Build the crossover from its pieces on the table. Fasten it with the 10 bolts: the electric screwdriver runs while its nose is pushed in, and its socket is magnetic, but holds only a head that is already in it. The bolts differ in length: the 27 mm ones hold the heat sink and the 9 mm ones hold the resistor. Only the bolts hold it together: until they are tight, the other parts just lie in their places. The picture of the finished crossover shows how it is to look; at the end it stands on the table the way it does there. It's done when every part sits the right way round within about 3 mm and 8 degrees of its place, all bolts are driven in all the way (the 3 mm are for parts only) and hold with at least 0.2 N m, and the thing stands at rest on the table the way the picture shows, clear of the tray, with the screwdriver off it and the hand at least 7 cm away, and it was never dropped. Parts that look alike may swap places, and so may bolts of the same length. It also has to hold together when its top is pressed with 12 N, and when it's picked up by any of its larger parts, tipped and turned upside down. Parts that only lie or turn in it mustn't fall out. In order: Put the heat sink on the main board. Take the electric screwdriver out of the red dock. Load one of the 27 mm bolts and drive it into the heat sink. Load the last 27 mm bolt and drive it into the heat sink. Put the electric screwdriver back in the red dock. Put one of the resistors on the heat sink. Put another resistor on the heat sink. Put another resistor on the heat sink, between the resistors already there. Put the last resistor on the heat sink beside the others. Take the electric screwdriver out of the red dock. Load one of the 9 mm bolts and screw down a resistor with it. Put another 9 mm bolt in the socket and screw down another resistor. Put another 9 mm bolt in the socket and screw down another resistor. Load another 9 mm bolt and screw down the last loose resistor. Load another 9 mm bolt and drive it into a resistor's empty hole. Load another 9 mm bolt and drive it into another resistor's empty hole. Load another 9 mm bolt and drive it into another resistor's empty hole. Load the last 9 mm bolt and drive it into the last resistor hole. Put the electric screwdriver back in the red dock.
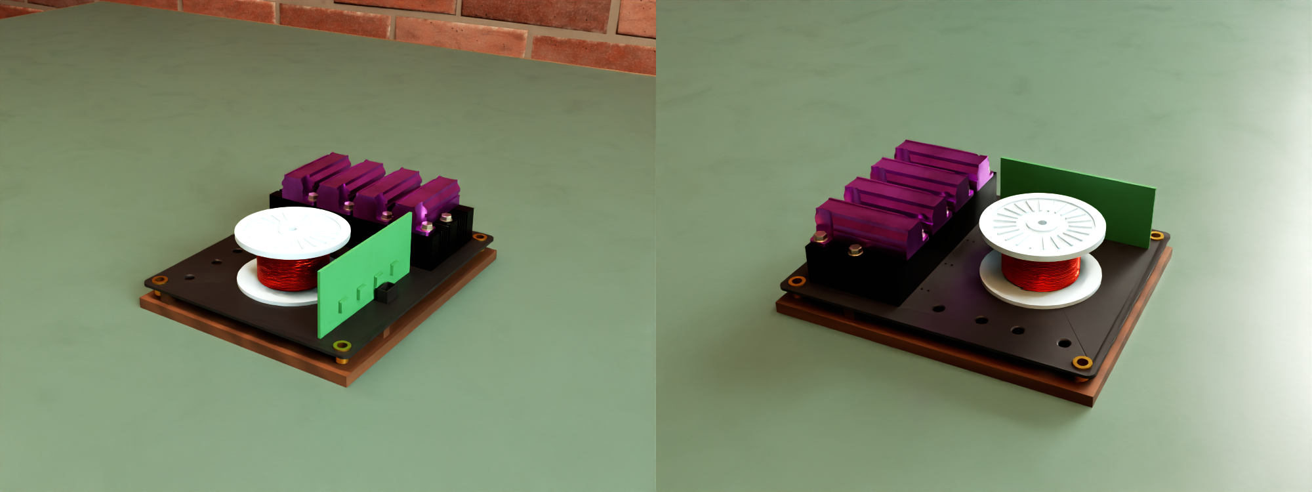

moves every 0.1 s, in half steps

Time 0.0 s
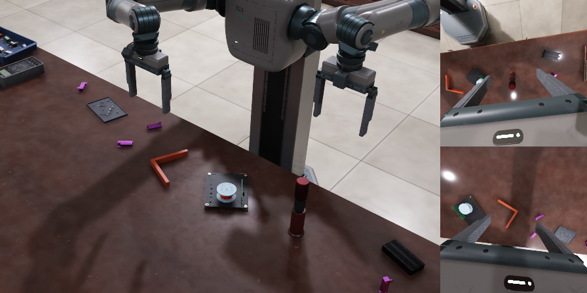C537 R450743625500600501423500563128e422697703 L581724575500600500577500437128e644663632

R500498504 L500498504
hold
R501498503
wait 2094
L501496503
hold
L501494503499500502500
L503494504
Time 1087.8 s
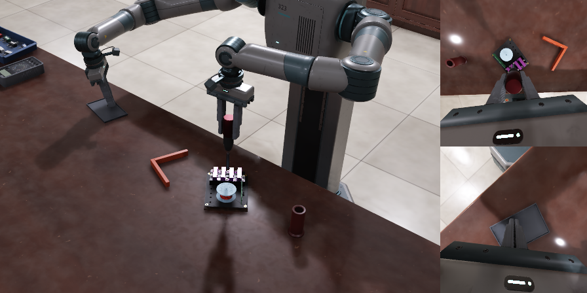C537 R403805719524597500501500400001e434739789 L509755604500600500416500554037e589688575

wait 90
R502496501
R502490501
R502480501
R503468499499500502500
R504458493498498503500
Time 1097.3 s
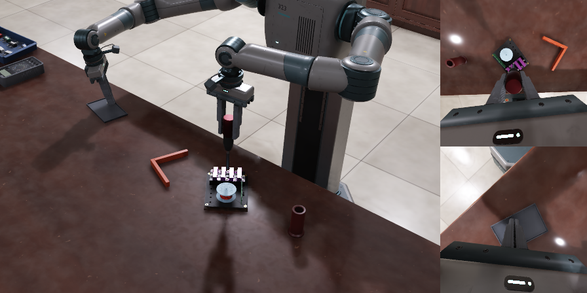C537 R403802719524597500501500400001e434738789 L509755604500600500416500554037e589688575

R509454480494494506500
R513458461489486508500
R517466441483478513500
R520474424479472518500
R524478413475470520500
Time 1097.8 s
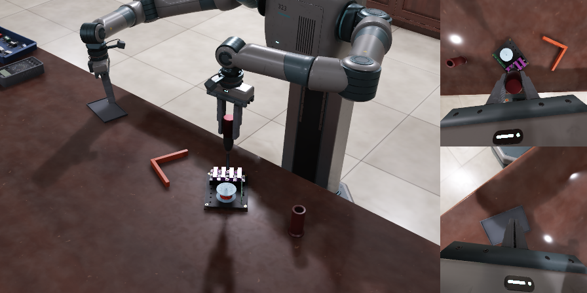C537 R405795708516599493515490402001e433737789 L509755604500600500416500554037e589688575

R525478406472468521500
R528480406472468521500
R529482404472466521500
R529482404471466523500
R526480405471466523500
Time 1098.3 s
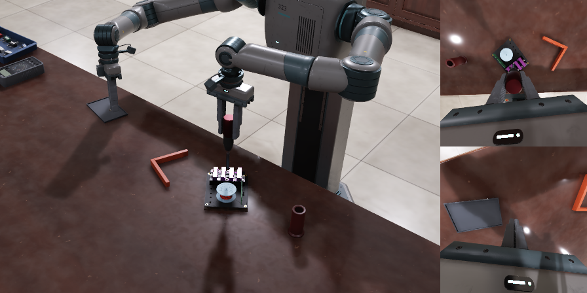C537 R411792687504597475541476412001e433741784 L509755604500600500416500554037e589688575

R525478406471466523500
R527478407473466524500
R530480407473466524500
R532482410471468523500
R538484416472468521500
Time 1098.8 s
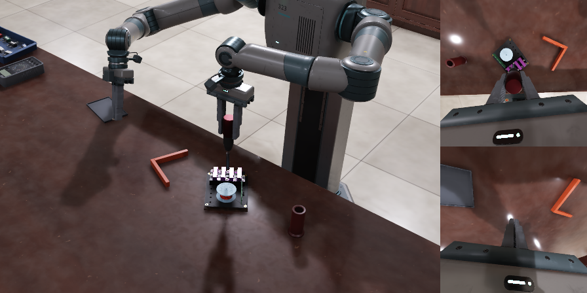C537 R416788667497590456566469431001e434746778 L509755604500600500416500554037e589688575

R548486426472466521500
R561486440472466521500
R572488453471466523500
R579492466471466523500
R585494472473466524500 L500496504
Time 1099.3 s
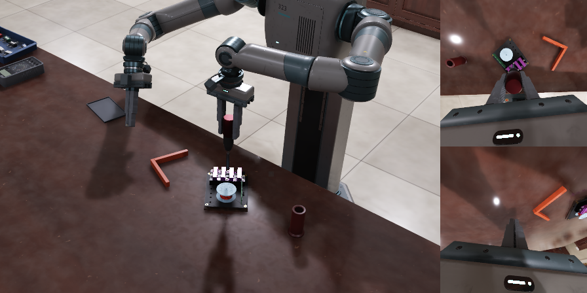C537 R430786656496579438585470457001e437752779 L509755604500600500416500554037e589688575

R587494476474466522500 L494492510499504502500
R590494475472466521500 L483488522500508500500
R592496476472466521500 L468482540500514500500
R593496477472466521500 L453478559500520500500
R593496477472466521500 L439472576499526502500
